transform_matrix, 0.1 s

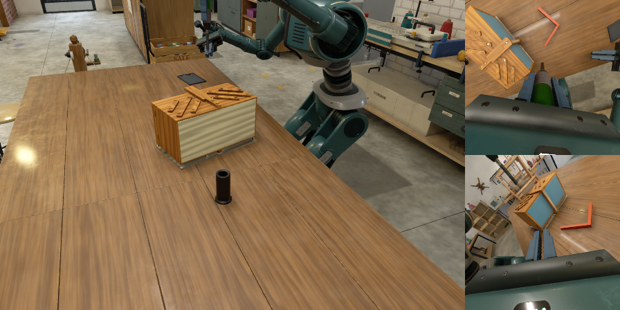R 446 -172 962, 9 96 -28, 90 -20 -40, 6. L 459 32 1151, 0 0 -100, -34 -94 0, 31. Base. Camera 505 1301 1373, -9 -84 -53, -99 11 0
right matrix: 0.435 0.896 0.092 0.446 0.214 -0.203 0.955 -0.172 0.875 -0.396 -0.280 0.962; gripper: 0.006
left matrix: 0.941 -0.339 0.005 0.459 -0.339 -0.941 -0.002 0.032 0.005 0.000 -1.000 1.151; gripper: 0.031
base: 0.000 0.000 0.000

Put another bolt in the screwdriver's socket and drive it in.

right matrix: 0.679 0.728 0.089 0.455 0.220 -0.318 0.922 -0.197 0.700 -0.607 -0.377 0.948; gripper: 0.008
left matrix: 0.941 -0.339 0.003 0.470 -0.339 -0.941 0.002 0.063 0.002 -0.003 -1.000 1.147; gripper: 0.001
